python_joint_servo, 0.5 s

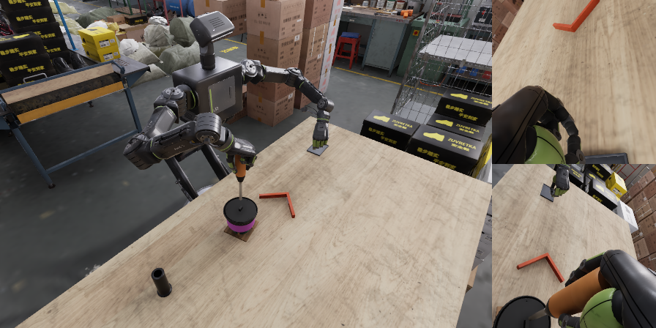R joints 80 59 -51 88 110 -94 -41, 472 -286 308, 0 0 -100, 26 96 0, 28, tips 14 26 124, 24 70 125, 6 68 125, -10 43 56, -22 42 51. L joints 44 68 -56 96 102 -55 -51, 450 301 48, 1 -2 -100, -43 90 -2, 0, tips 18 -39 106, 19 -52 108, 6 -44 65, -10 -42 58, -21 -41 53. Torso joints 377. Base. Camera 939 -778 884, -51 57 -64, 75 66 -1
right.servo_j([1.404, 1.021, -0.888, 1.531, 1.912, -1.637, -0.713])
right.gripper.move(0.028)
right.move_thumb(0.014, 0.026, 0.124)
right.move_index(0.024, 0.070, 0.125)
right.move_middle(0.006, 0.068, 0.125)
right.move_ring(-0.010, 0.043, 0.056)
right.move_little(-0.022, 0.042, 0.051)
left.servo_j([0.770, 1.183, -0.974, 1.677, 1.777, -0.966, -0.892])
left.gripper.move(0.000)
left.move_thumb(0.018, -0.039, 0.106)
left.move_index(0.019, -0.052, 0.108)
left.move_middle(0.006, -0.044, 0.065)
left.move_ring(-0.010, -0.042, 0.058)
left.move_little(-0.021, -0.041, 0.053)
torso.move(0.377)
base.move(0.000, 0.000, 0.000)

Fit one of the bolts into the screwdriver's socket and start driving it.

right.servo_j([1.406, 1.020, -0.887, 1.530, 1.912, -1.639, -0.711])
right.gripper.move(0.013)
right.move_thumb(0.016, 0.047, 0.118)
right.move_index(0.022, 0.059, 0.123)
right.move_middle(0.006, 0.057, 0.120)
right.move_little(-0.021, 0.041, 0.051)
left.servo_j([0.823, 1.085, -1.012, 1.967, 1.303, -0.844, -0.638])
left.move_thumb(0.018, -0.042, 0.105)
left.move_index(0.020, -0.048, 0.106)
left.move_ring(-0.011, -0.042, 0.057)
left.move_little(-0.021, -0.040, 0.053)
